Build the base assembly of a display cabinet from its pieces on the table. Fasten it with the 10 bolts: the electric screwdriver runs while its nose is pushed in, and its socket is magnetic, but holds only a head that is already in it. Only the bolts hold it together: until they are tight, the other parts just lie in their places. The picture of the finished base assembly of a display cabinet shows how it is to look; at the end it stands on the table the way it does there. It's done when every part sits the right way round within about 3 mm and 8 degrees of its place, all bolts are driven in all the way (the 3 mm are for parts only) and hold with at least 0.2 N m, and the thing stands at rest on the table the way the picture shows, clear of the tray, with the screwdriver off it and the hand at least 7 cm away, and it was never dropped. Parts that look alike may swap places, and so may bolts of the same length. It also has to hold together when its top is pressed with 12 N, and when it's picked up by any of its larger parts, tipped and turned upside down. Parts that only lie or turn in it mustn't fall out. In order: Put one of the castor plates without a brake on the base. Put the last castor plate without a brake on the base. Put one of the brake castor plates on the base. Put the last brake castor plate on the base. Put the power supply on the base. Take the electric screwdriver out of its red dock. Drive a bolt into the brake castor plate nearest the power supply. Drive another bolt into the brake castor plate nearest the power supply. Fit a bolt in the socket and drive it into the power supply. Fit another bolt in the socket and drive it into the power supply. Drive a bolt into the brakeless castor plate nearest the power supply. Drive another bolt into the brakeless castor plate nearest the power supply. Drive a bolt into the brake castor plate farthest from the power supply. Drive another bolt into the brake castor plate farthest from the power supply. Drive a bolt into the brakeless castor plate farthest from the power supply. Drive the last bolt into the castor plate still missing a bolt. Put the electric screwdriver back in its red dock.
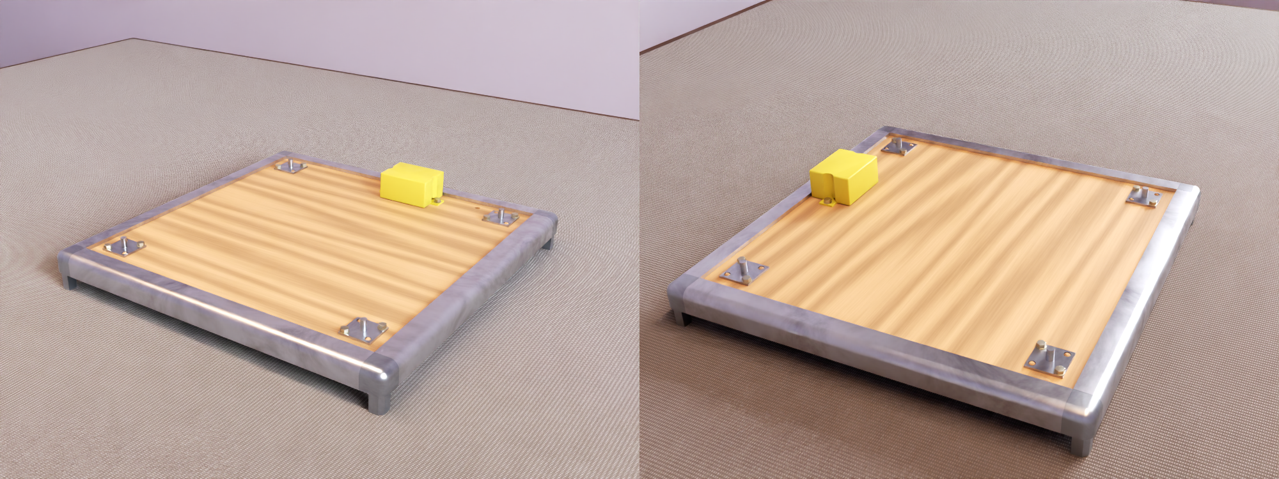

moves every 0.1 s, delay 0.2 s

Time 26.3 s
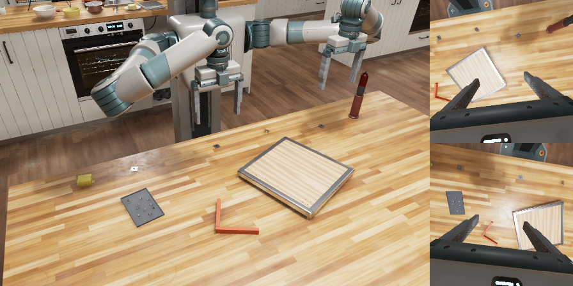C536 R502640477499600500591501542128e428610458 L608631517499600500590501543128e648601582

R499499501 L499499501
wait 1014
R499500501
L499500501
Le501497500
hold
Re497495500 Le502492502
R499501501 Le502491503
Re496493500 Le503488503
Le503488503
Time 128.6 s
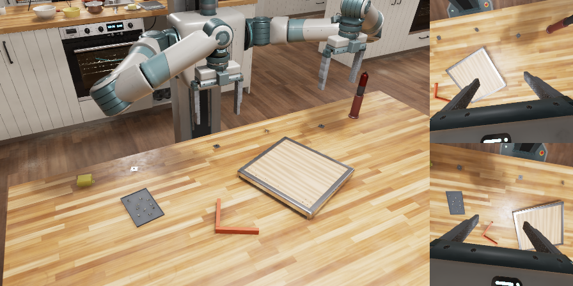C536 R502640477499600500591501542128e427609458 L608631518499600500590501543128e649600582

Le503487503
Le503487503
Le502487503
R499499501e496491502 Le502487503
Le502487503
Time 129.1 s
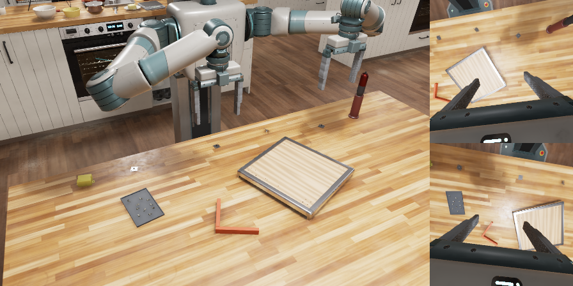C536 R502640477499600500591501542128e426605458 L608631518499600500590501543128e650595584

hold
Re497492502 L499499501e501489502
R499499501
hold
R499498501 L499498501e500494500
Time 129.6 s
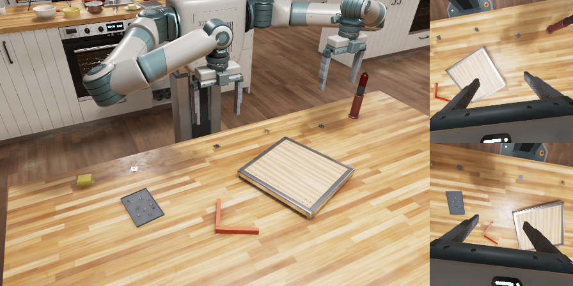C536 R502640477499600500591501542128e424602459 L608631518499600500590501543128e651590586

hold
hold
L499499501
hold
hold
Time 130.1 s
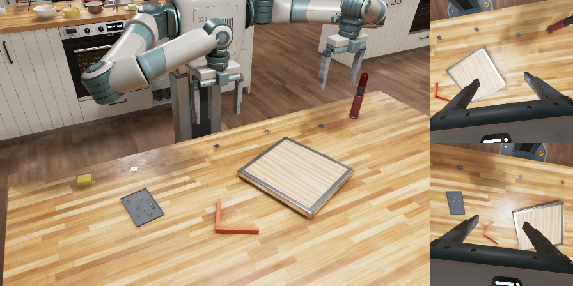C536 R502640477499600500591501542128e423600459 L608631518499600500590501543128e651587586

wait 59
L497500501500498500494
L487505502500489500500e499493497
L475512504500478500491
L460521505500465500500e495495485
L449527506500454500490
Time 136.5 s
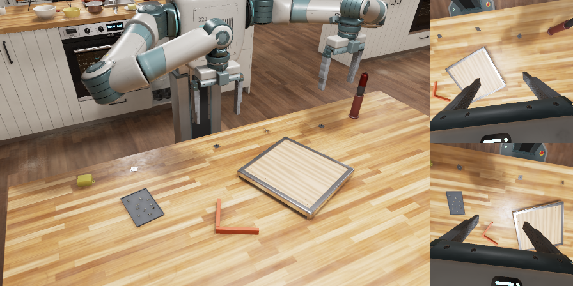C536 R502640477499600500591501542128e423600459 L606632518499600500588501548112e651587586

L442530506500448500500e490493471
L440531506500445500490
L440531506500445500500e485498462
Re501504500 L440532507500445501490
L440531507500445501500e479511457
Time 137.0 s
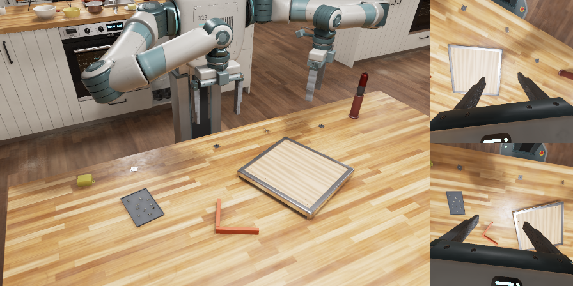C536 R502640477499600500591501542128e423599459 L589641520500600500550500586093e648585578

L440530507500445501489
L440530507500444500500
L440531508500443500490
L439532509499442500500
L439533510499442501490
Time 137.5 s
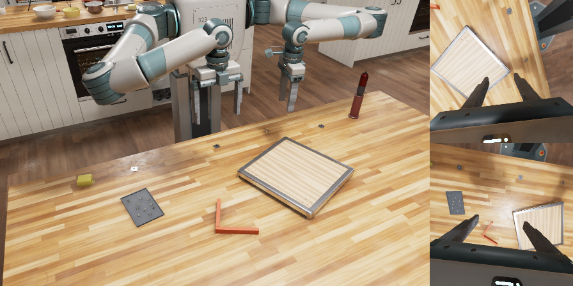C536 R502640477499600500591501542128e424600459 L563655522501600501472500596062e640588561

L438533508499442501500
L438534508500442501490e453534455
L437533507500442501500
L437533508500441500490
L436533509499441500500
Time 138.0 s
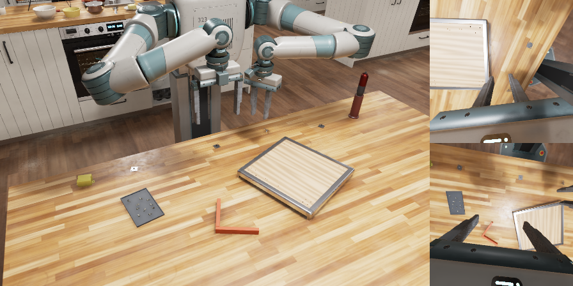C536 R502640477499600500591501542128e424600459 L540668525500600501413500549042e624599541

L436532508499442500490
L437532507499442500500e440547475
L439532507499443500493
L447530507499449500500
L456528506499458501500
